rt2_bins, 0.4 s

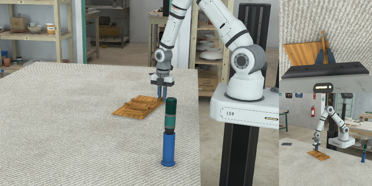R -111 -403 781, 0 0 -100, 9 100 0, 14. Base. Camera 1537 43 1335, -90 -31 -30, -33 94 1

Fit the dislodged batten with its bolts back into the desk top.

0 128 128 129 128 128 126 236 128 128 128
